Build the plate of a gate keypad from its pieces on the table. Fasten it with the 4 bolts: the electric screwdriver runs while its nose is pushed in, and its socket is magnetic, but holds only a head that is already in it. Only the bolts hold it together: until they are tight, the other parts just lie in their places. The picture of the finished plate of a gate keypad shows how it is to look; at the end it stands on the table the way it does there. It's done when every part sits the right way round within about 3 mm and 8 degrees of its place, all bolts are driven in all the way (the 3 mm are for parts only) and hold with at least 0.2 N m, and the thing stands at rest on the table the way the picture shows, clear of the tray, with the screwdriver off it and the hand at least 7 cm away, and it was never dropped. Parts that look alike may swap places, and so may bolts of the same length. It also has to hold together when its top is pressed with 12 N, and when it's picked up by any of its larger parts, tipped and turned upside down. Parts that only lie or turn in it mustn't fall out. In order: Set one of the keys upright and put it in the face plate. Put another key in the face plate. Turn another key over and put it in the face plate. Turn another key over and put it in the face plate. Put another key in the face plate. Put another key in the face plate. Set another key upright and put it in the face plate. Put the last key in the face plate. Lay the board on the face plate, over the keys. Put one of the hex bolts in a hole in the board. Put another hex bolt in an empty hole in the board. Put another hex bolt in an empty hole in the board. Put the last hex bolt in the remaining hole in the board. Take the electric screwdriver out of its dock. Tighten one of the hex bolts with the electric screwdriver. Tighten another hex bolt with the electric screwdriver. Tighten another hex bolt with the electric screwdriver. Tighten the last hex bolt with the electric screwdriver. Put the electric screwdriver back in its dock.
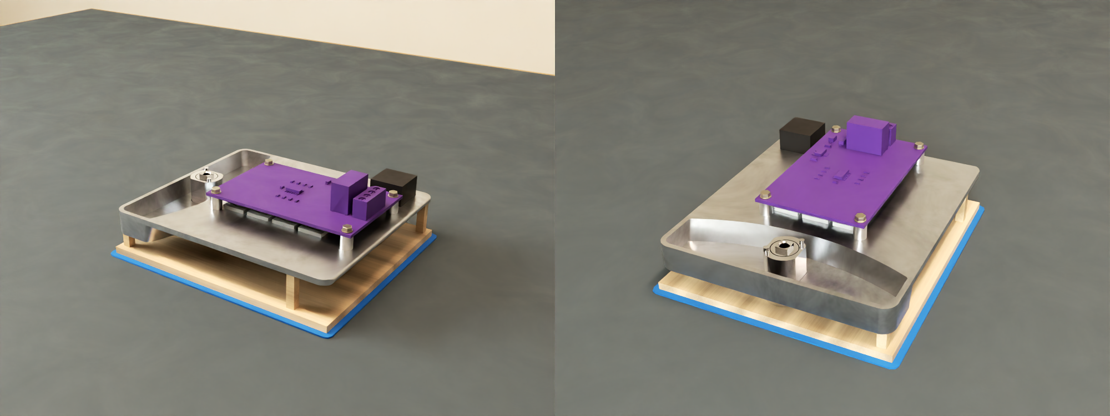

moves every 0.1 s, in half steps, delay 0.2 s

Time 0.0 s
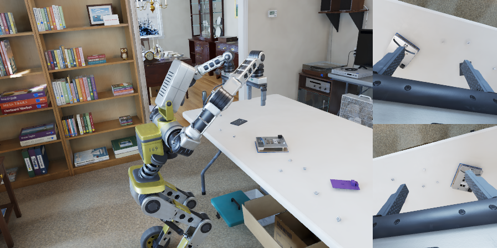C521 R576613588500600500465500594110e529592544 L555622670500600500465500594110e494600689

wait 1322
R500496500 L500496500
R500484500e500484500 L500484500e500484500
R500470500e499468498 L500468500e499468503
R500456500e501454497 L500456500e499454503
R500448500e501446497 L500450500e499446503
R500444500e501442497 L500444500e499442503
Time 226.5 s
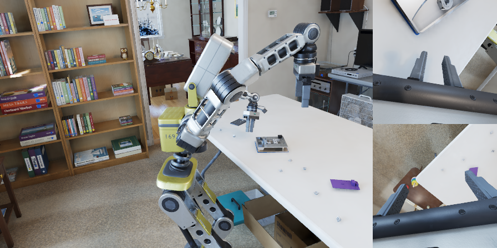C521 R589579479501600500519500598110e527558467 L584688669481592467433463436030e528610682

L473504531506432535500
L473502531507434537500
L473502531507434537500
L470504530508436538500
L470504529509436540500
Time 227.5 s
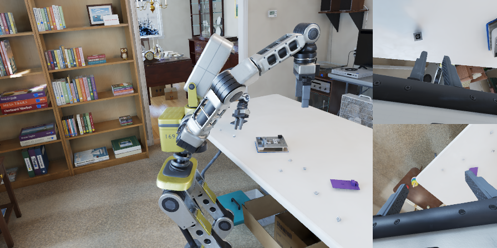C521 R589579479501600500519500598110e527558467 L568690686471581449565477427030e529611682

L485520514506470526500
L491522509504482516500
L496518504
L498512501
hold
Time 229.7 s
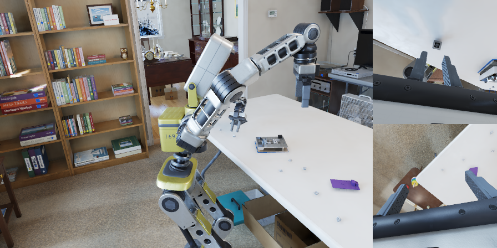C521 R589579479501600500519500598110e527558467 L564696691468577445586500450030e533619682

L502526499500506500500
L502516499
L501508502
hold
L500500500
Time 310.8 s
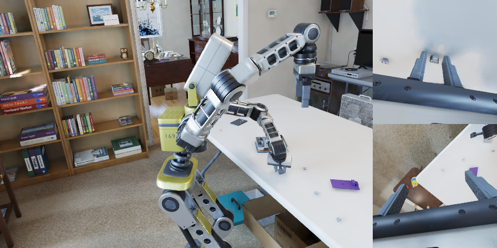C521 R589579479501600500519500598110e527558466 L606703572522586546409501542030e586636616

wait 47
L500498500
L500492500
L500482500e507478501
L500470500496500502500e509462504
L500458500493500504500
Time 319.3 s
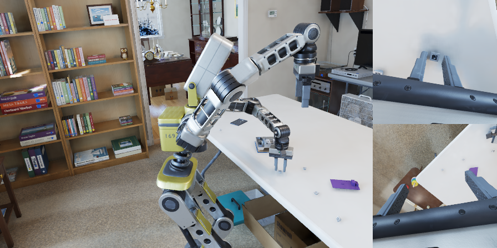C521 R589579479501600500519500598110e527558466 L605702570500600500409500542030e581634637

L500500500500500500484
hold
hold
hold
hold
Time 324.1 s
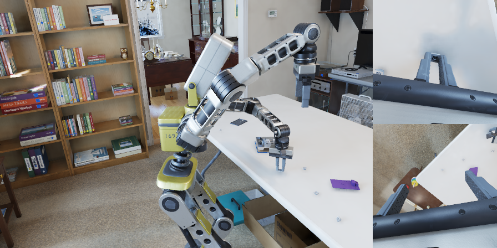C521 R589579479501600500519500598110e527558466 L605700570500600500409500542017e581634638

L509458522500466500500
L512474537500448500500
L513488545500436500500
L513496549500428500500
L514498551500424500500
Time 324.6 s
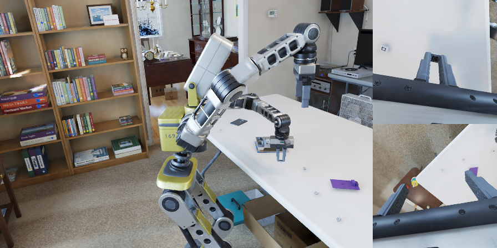C521 R589579479501600500519500598110e527558466 L606689575501600500402501518017e580629643

L514498555500422500500
L514498555500424500500
L515500553500424500500e479490533
L515500553500422500500
L516498555500422500500
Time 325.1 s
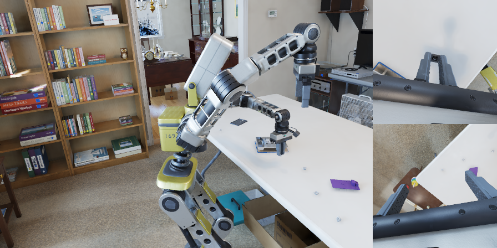C521 R589579479501600500519500598110e527558466 L610688590501600500414500449017e574629653

L516498555500424500500
L516498555500424500500
L515500553500424500500
L514500551500424500500
L513498552501422502500
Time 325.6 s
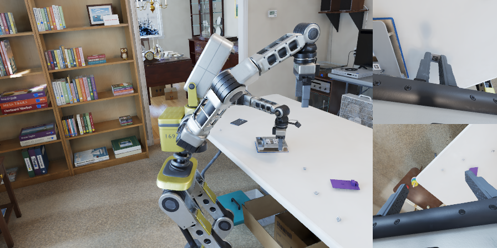C521 R589579479501600500519500598110e527558467 L615688605501600499471500404017e568627660

L513498552500422500500
L513498552500424500500
L513498552500424500500
L515496553500422500500
L515498553500422500500
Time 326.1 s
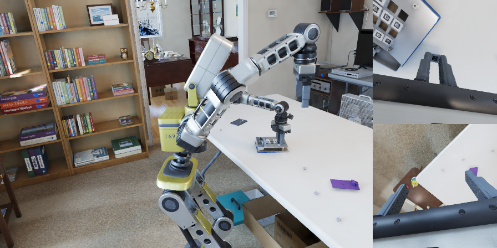C521 R589579479501600500519500598110e527558466 L618687619500600500543499410017e563627665

L513500549501424502500e489490510
L513500549500428500500
L513502547500436500500
L507512537500450500500
L505518524500466500500
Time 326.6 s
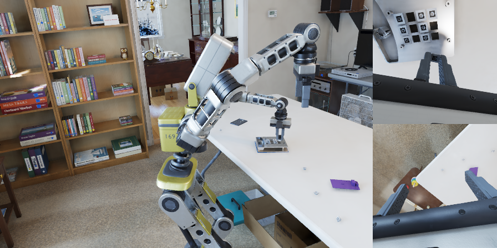C521 R589579479501600500519500598110e527558467 L623687633500600499592499461017e560625668

L504516512500482500500
L502512504
hold
L500502500500500500500
hold
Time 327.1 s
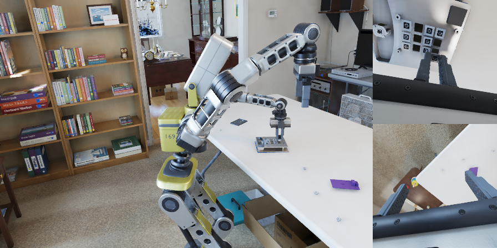C521 R589579479501600500519500598110e527558467 L624691639500600499599500488017e559626669

hold
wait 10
L500504500
L500512500
L500520500
L500522500
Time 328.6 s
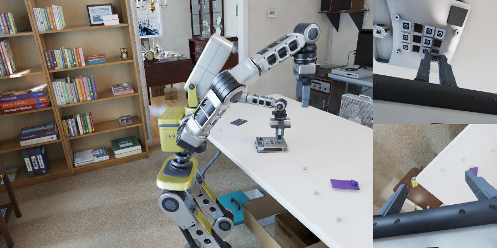C521 R589579479501600500519500598110e527558467 L624692639500600499599500488017e559626669

L500516500
L500510500
L500506500
hold
hold
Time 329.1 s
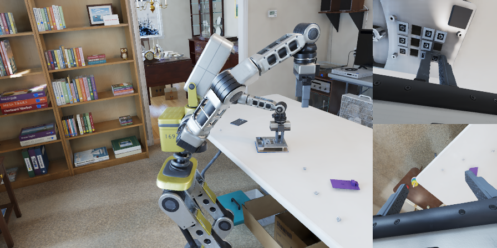C521 R589579479501600500519500598110e527558467 L624696639500600499599500488017e559627668

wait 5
L500502500501500502515
L500502500501500502504
hold
hold
hold
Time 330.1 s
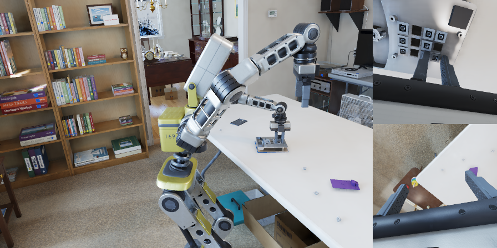C521 R589579479501600500519500598110e527558467 L624696639500600500599500488021e559628668

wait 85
L500500500
L500492500
L500480500
L497466504500502500500
L491458509500504500500
L476460523500508500500
L460470540500516500509
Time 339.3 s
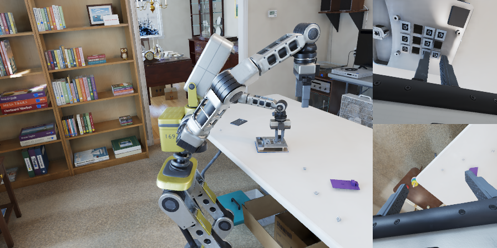C521 R589579479501600500519500598110e527558467 L624692639499600500599500488021e559626669

L445486559500522500500
L435500571500526500500
L430504575500528500500
L428502576500530500500
L426504575498530501500
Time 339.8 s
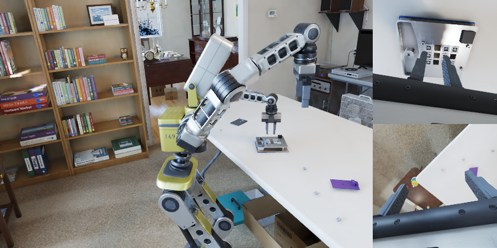C521 R589579479500600500519500598110e527558467 L612686652500600500596500472030e545621677

L426508575501528502500
L427508577500528500500
L427506577500530500500e427474505
Re499498503 L426506575500530500500
L428506574500528500500e436478498
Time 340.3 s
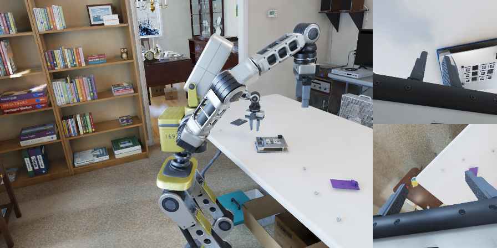C521 R589579479500600500519500598110e527558467 L592687673500600500584500446030e523612683

L427504577500528500500
L426502575500530500500
L424498576501530502500
L425498578500530500500
L428504574500530500500e458498492
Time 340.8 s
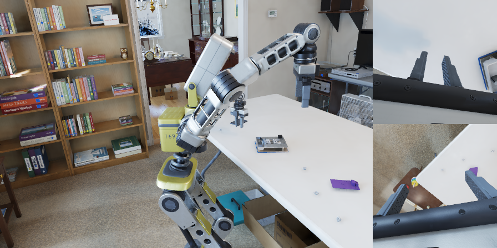C521 R589579479501600500519500598110e527558467 L571688694500600500566500425030e506605683

L430510571500530500500
L435514566500528500500
L441516561502524499500
L456520547502518499500
L470522530501512502500
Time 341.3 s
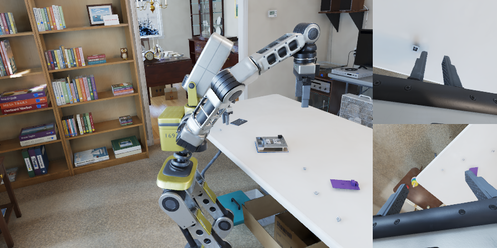C521 R589579479500600500519500598110e526557466 L551690714500600500544500410030e496604681

L487520513
L496516504e500512500
hold
hold
hold
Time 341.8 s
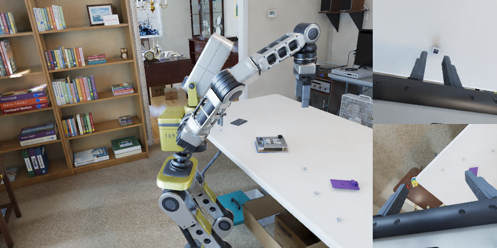C521 R589579479501600500519500598110e527558467 L544695721500600500535500406030e495607681

hold
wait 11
L500502500
L502510499500502500500
L503520496500504500500
L503528496500504500500
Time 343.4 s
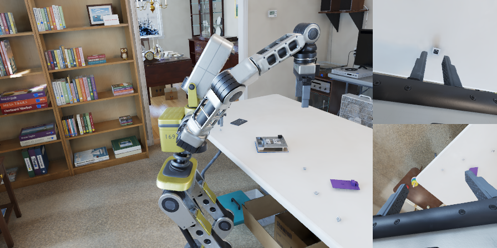C521 R589579479501600500519500598110e527558467 L544695721500600500535500406030e495607681

L502530499500504500500
L500524500
L500514500
hold
hold
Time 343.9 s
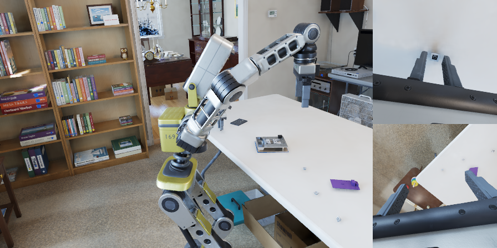C521 R589579479501600500519500598110e527558467 L545702721500600500532500405030e498609682

L500500500499500498484
hold
L498500501
hold
hold
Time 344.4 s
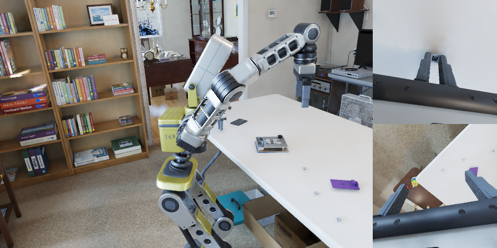C521 R589579479501600500519500598110e527558467 L545703721500600500532500405017e498610682

L500500500501500502496
hold
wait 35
L500498500
L500490500
L500478500
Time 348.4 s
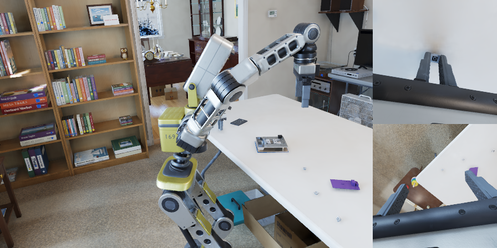C521 R589579479501600500519500598110e527558467 L545703721500600500532500405017e498610682

L500462500
L504452496500506500500
L512452487500518500500
L524460477500532500500e489492496
L538474463498550501500
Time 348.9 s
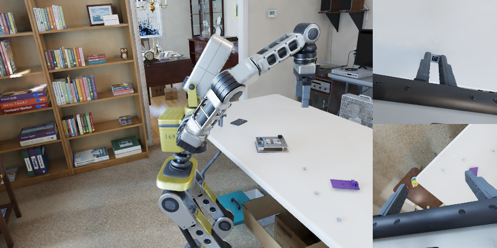C521 R589579479501600500519500598110e527558467 L545695721500600500530500405017e495606681

L548488453498562501500
L555494445500570500500
L557496445499572498500e519508506
L555498445497574499500
L555498445498574501500
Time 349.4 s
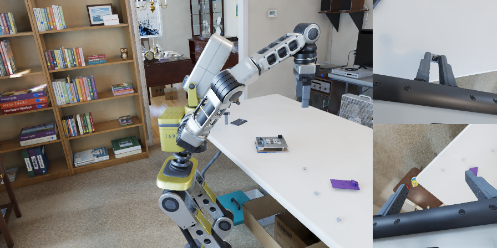C521 R589579479501600500519500598110e527558467 L556689710500600500482500402017e497605681

L557498445500572500500
L559498444499572498500e537516506
Re501504502 L557500445497574499500
L555500445498574501500e544518507
L555498445500574500500
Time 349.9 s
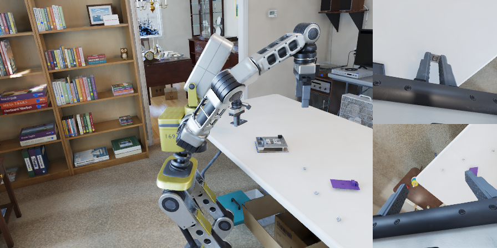C521 R589579479501600500519500598110e527558467 L572688695500600500422500437017e505608683

L558500446499574498500
L557500445499572498500
L557500445499572498500
L557500445500574500500
L558498446500574500500
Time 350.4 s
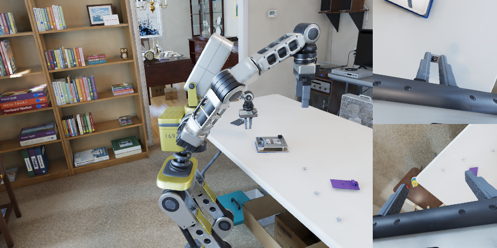C521 R589579479501600500519500598110e527558467 L587688679500600499400500503017e518612684

L560496445499574498500
L558496446499574498500
L559498448500574500500
L559500448500574500500
L560500445499572498500
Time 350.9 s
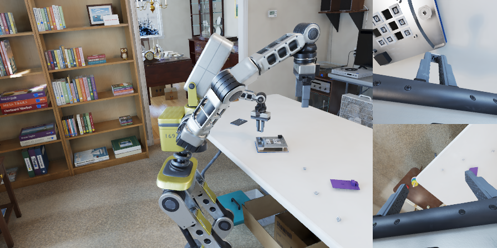C521 R589579479501600500519500598110e527558467 L603687664500600499426500567017e535617681

L559500444499572498500
L555502448499570498500
L547506454500562500500
L534512465500546500500
L522516478499530498500e527502482
